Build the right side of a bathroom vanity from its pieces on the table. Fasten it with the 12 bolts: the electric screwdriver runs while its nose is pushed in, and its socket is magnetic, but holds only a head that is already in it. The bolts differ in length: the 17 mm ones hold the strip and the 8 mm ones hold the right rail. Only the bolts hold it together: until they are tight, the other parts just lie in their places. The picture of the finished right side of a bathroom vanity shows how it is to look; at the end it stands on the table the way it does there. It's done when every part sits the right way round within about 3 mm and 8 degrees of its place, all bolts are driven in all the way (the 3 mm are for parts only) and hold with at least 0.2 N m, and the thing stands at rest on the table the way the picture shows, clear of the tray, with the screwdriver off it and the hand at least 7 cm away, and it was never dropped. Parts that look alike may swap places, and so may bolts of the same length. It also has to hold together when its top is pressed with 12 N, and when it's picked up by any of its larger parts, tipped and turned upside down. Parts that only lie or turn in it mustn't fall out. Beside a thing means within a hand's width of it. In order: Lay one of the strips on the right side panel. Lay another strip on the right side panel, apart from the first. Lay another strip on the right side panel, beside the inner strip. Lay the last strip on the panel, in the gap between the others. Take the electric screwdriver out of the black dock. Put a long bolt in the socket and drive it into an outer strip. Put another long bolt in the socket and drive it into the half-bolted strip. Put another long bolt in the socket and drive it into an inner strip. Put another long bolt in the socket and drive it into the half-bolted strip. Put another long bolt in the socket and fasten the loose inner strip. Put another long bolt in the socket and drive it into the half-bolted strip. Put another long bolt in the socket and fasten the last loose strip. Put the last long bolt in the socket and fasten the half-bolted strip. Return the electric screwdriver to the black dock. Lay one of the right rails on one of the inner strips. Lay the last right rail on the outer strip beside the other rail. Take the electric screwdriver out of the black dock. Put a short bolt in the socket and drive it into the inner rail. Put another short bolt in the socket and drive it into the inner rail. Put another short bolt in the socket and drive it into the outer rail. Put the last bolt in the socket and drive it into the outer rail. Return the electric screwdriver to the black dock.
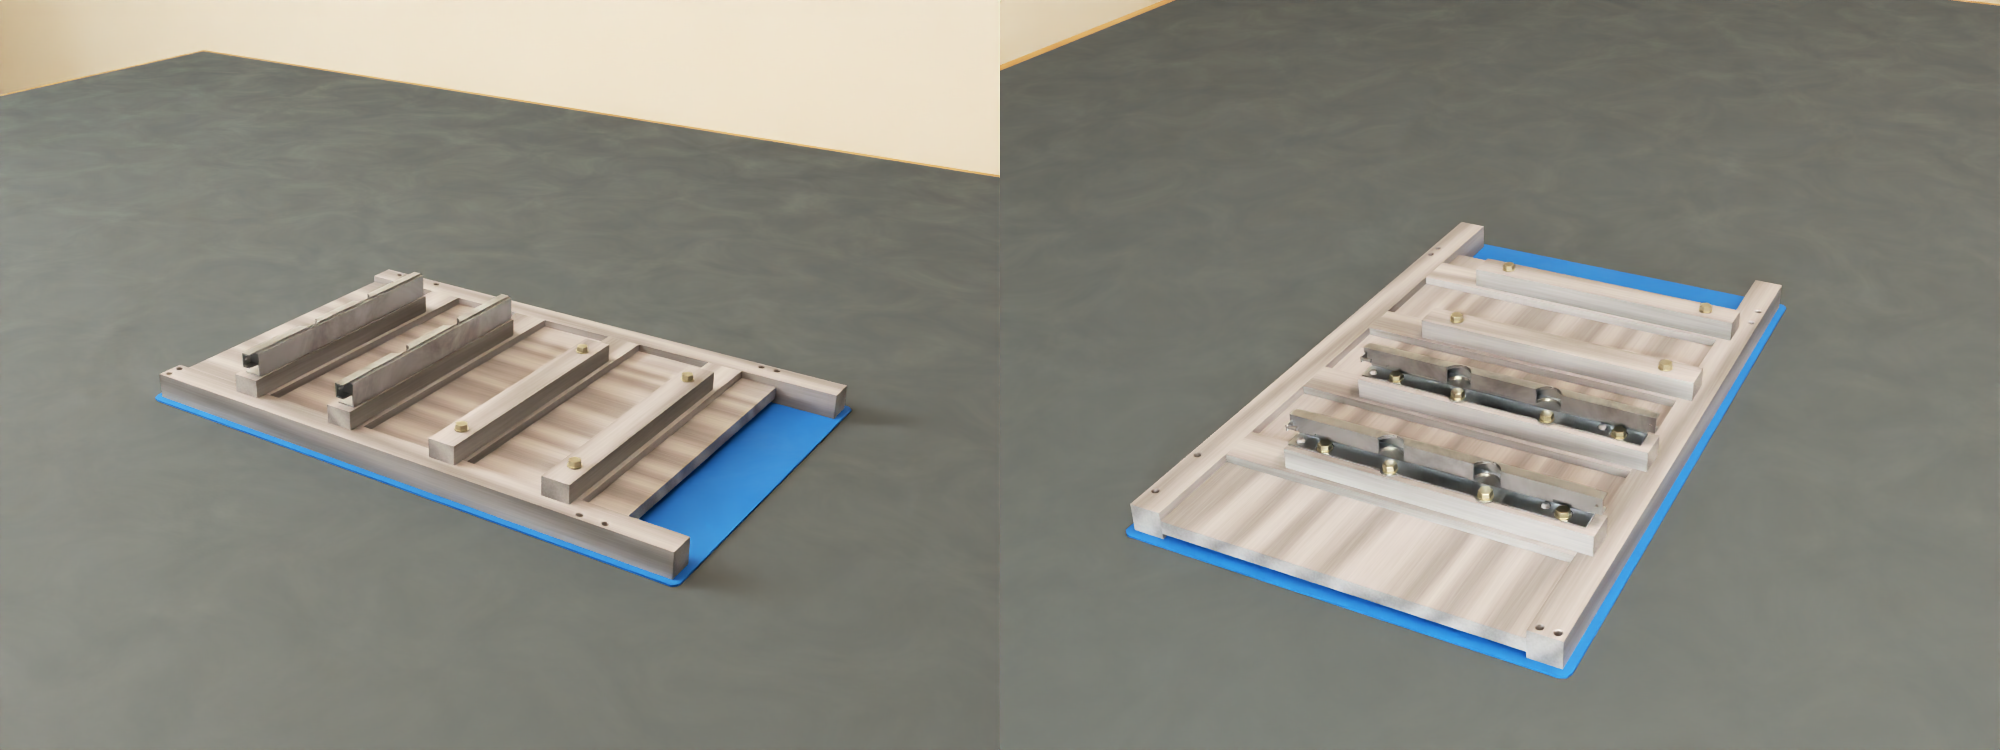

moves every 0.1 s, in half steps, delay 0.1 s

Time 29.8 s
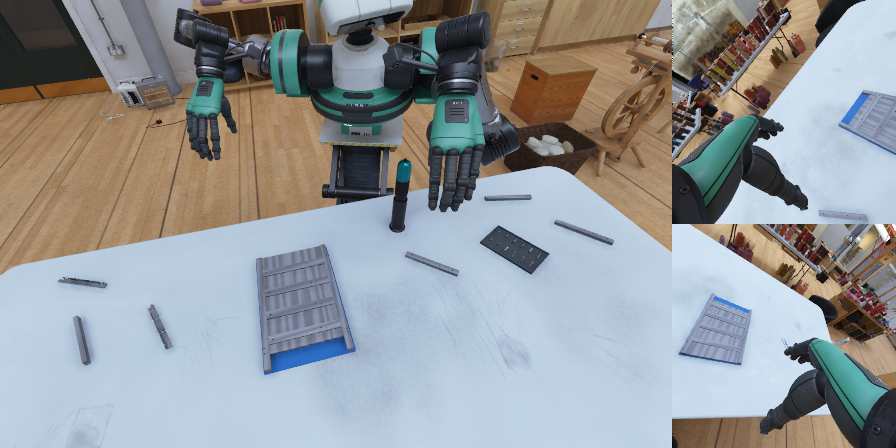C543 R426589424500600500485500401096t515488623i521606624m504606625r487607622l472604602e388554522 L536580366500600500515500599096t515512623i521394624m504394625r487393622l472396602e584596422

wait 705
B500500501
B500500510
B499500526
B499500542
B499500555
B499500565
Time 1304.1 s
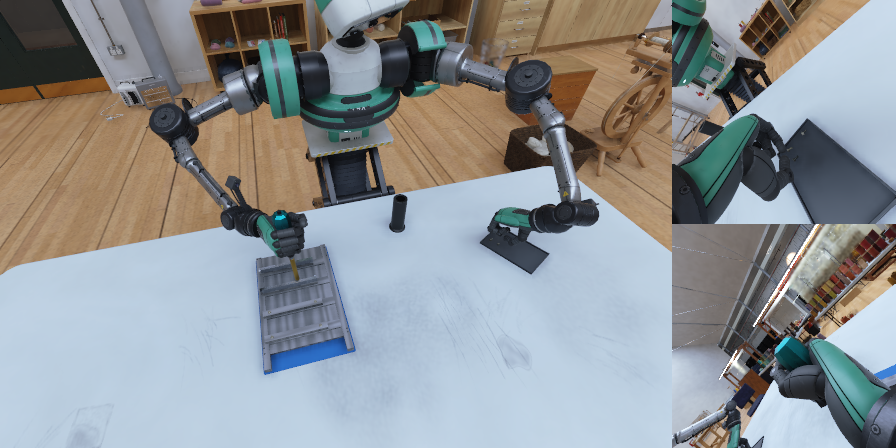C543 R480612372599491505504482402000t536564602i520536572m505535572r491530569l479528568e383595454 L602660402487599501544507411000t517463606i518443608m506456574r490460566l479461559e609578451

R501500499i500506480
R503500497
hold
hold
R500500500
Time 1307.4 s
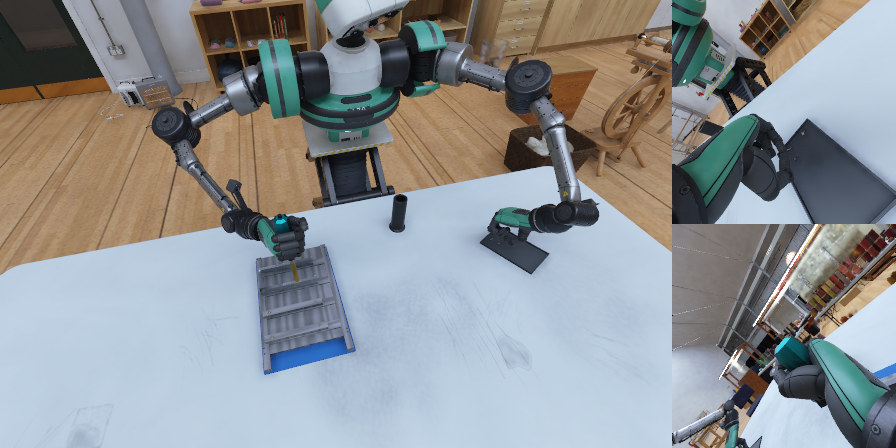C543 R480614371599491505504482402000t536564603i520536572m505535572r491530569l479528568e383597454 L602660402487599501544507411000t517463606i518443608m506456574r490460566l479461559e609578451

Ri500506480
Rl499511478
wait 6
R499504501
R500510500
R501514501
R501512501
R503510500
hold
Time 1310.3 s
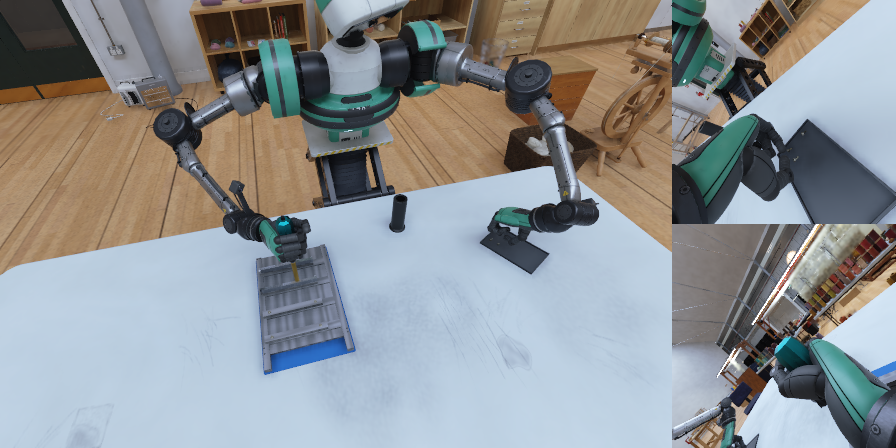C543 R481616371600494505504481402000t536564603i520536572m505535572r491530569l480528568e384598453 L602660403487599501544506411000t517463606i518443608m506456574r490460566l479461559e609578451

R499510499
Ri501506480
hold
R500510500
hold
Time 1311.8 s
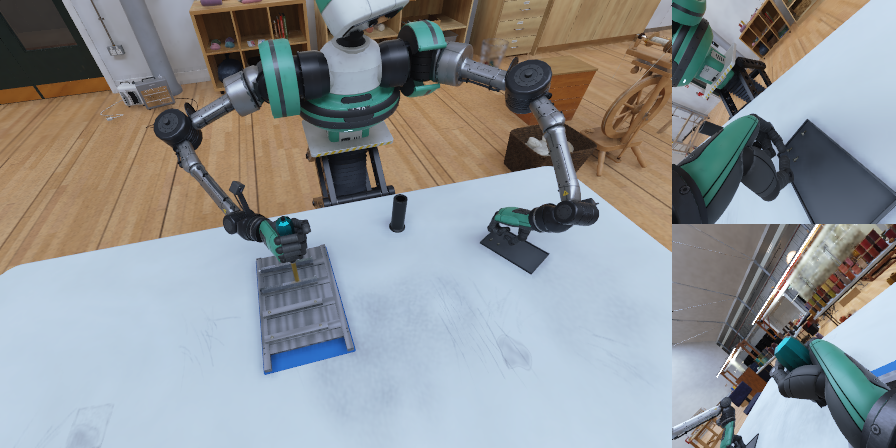C543 R481616371600494505504481402000t536564603i520536571m506535572r491530569l480528568e384598453 L602660403487599501544506411000t517463606i518443608m506456574r490460566l479461559e609578451

L500504500
L500514500500504500500
L500524500
Rm499508478 L499526501501504499500
Rl498510478 L499524501
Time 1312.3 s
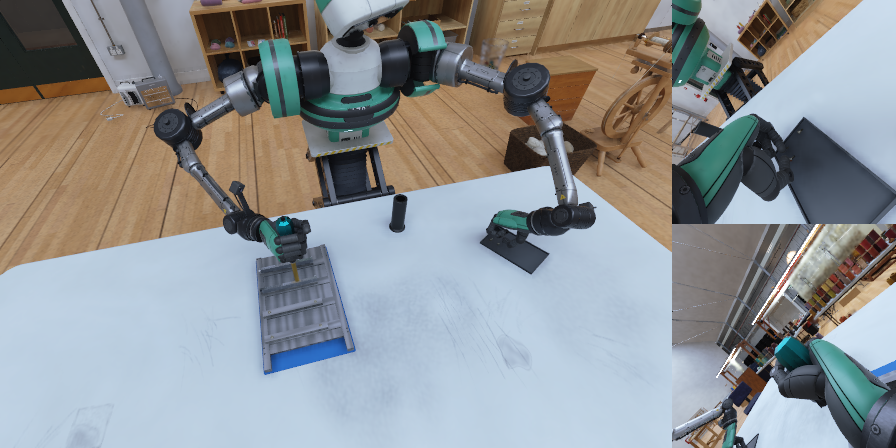C543 R481616371600494505504481402000t536564603i520536571m506535572r491530569l480528568e384598453 L602664403487599501543507410000t517463606i518443608m506456574r490460566l479461559e608579450

L500518500500502500500
Rr499511477 L500514500
hold
hold
Rl499511478
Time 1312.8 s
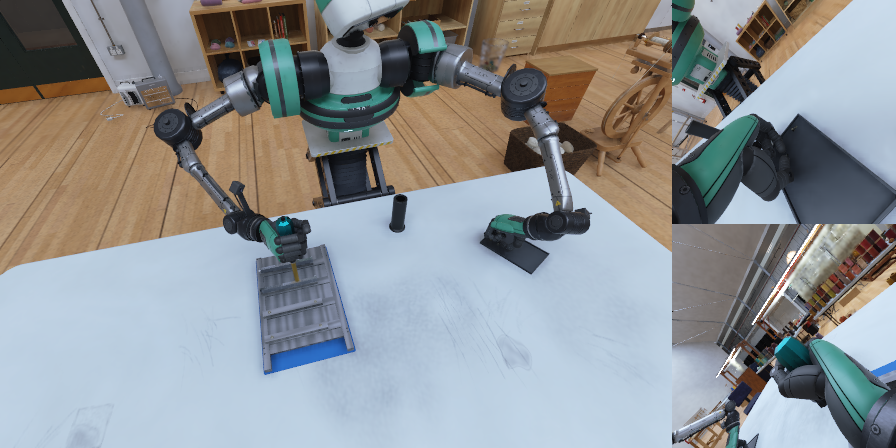C543 R481616371600494505504481402000t536564603i520536571m505535572r491530569l479528568e384598453 L602667403488599502541507409000t517463606i518443608m506456574r490460566l479461559e607582449

hold
hold
hold
Rt498510494 L499504499
hold
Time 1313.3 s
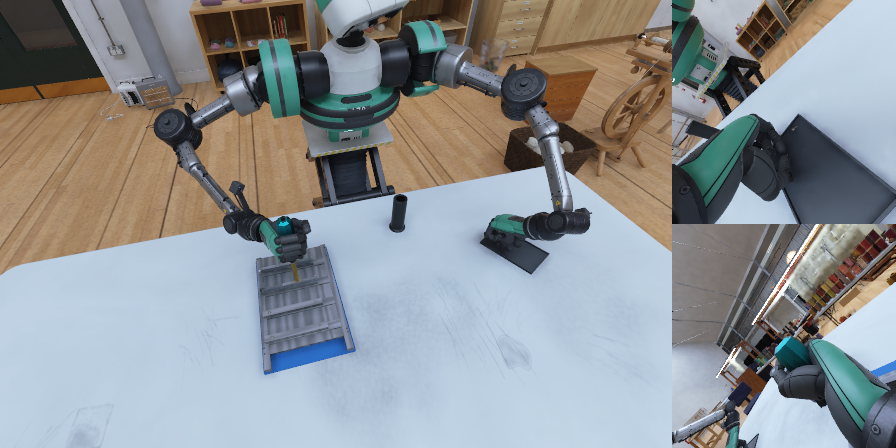C543 R481616371600494505504481402000t536564603i520536571m505535572r491530569l480528568e384598453 L602667403488599502541507409000t517463606i518443608m506456574r490460566l479461559e607582449

L500506500
L501504499
L501504499
L499504499t500496500i500504500
L500506500t500495500i500505500
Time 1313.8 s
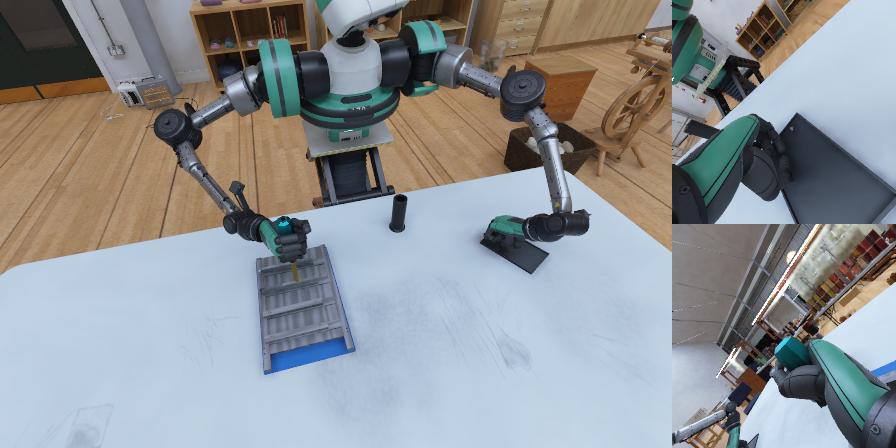C543 R481616371600494505504481402000t536564603i520536571m505535572r491530569l480528568e384598453 L602668403488599502541507409000t517463606i518443608m506456574r490460566l479461559e607583449

hold
L501506499t500496500i500504500
R500512500 Lt500500499i500501499m500500499r500500499
Li500502499m500500497r500500497l500500498
Lt501499499i501503499
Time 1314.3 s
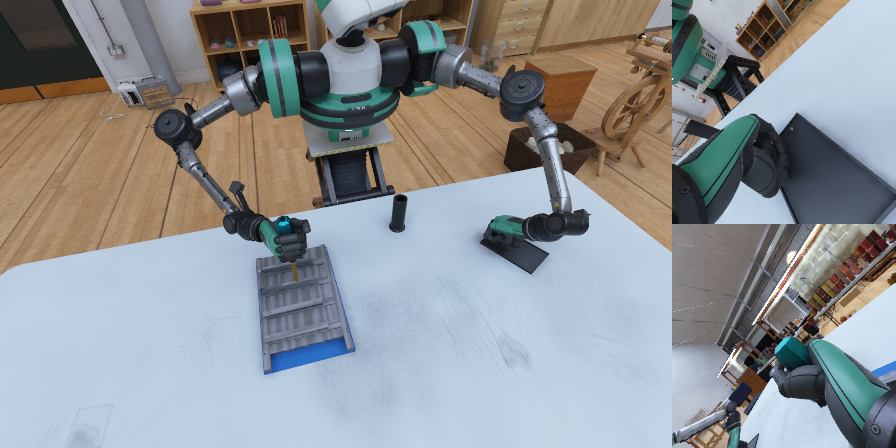C543 R481616372600493505504481402000t536564603i520536571m505535572r491530569l480528568e384598453 L602668403488599502541507409000t517459606i519446608m506457574r490460566l479461559e607583449

Rt498510493 L501504499m500500497r500500497l500500497
Rr498511477 Lm500500497r500500497
Lr500499498l500499498
L501504499t500498499m500500498
Lr500499499
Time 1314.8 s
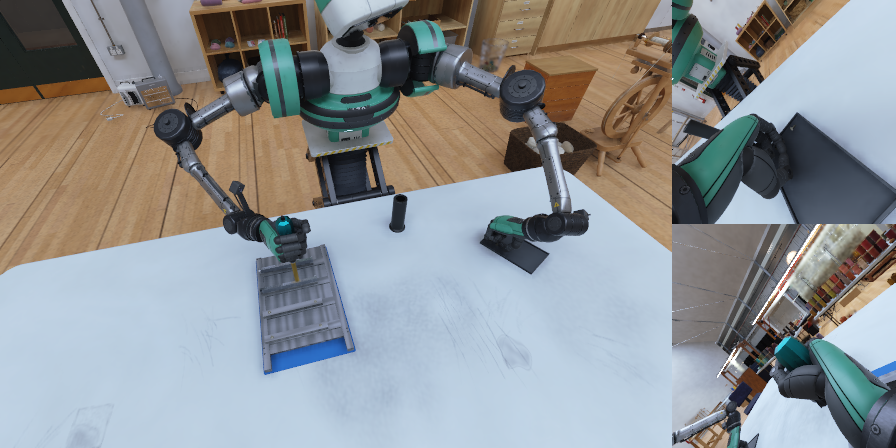C543 R481616372600494505504481402000t536564602i520536571m505535572r491530569l480528568e384598453 L602668403488599502541507409000t518460606i520447607m506456569r490459561l479460556e607583449

hold
Le510532515
hold
hold
hold
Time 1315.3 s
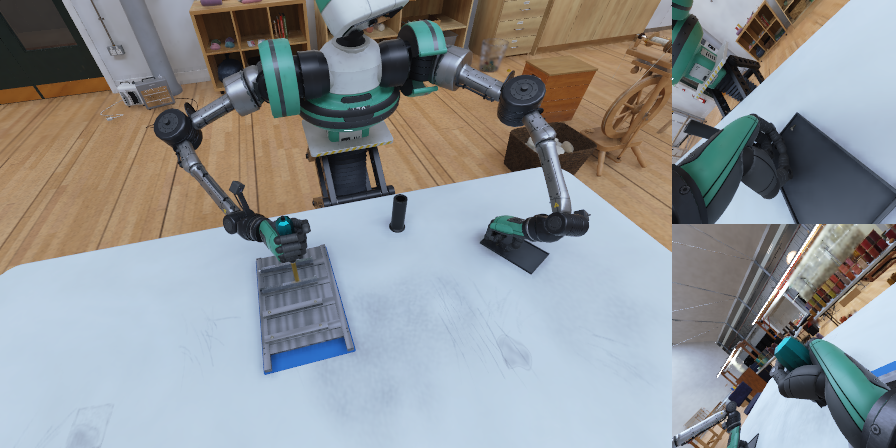C543 R481616372600494505504481402000t536564602i520536571m505535572r491530569l480528568e384598454 L602668403487599502541507409000t518460606i520447607m506456568r490459561l479460555e608586451

hold
hold
hold
Rt497510494
Rl498510478
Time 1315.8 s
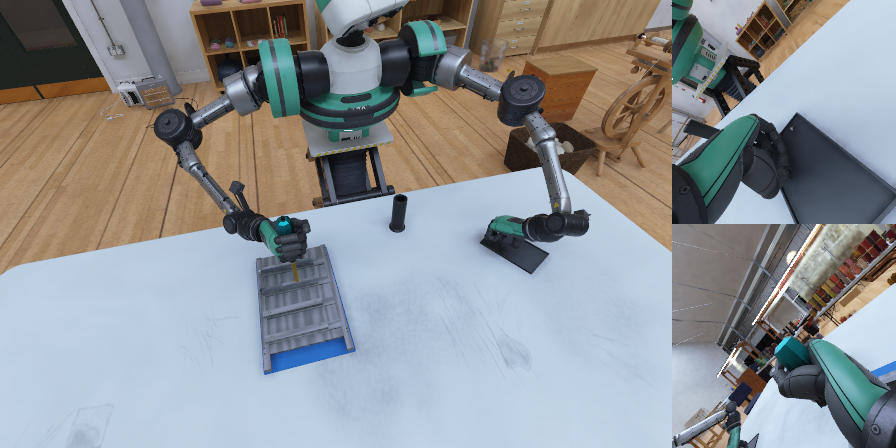C543 R481616372600494505504481402000t536564602i520536571m505535572r491530569l480528568e384598454 L602668403488599502541507409000t518460606i520447607m506456568r490459561l479460555e608586451

Rm500508478
hold
hold
hold
Rl499511478
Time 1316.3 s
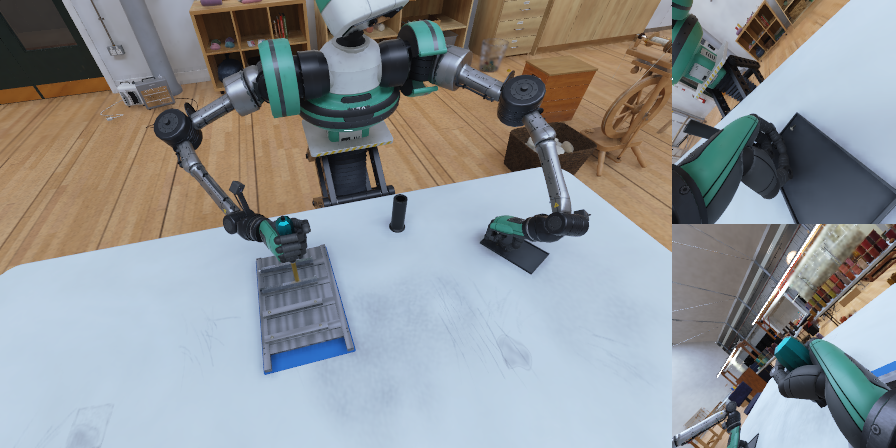C543 R481616372600494506504481402000t536564603i520536571m506535572r491530569l479528568e384598454 L602668403488599502541507409000t518460606i520447607m506456568r490459561l479460555e608586451

hold
hold
hold
hold
hold
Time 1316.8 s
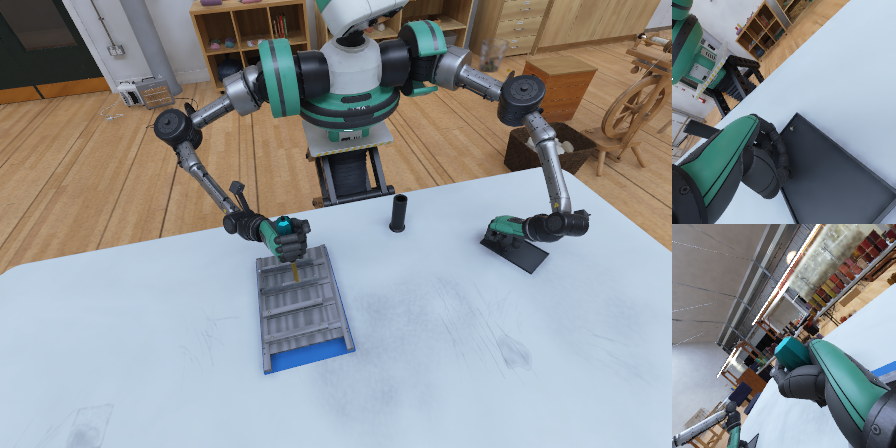C543 R481616372600494506504481402000t536564603i520536571m506535572r491530569l480528568e384598454 L602668403488599502541507409000t518460606i520447607m506456568r490459561l479460555e608586451

hold
hold
Rt498510494
hold
hold
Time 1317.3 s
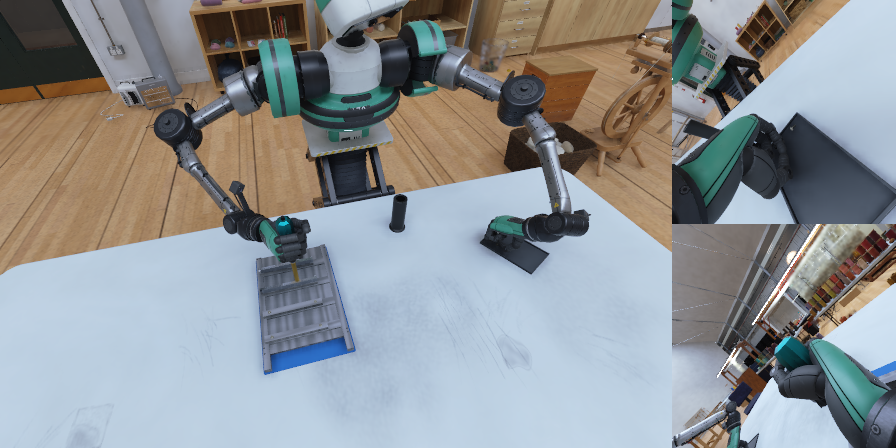C543 R481616372600494505504481402000t536564603i520536571m506535572r491530569l480528568e384598454 L602668403488599502541507409000t518460606i520447607m506456568r490459561l479460555e608586451

Rm499508478
Li500502499
hold
hold
hold
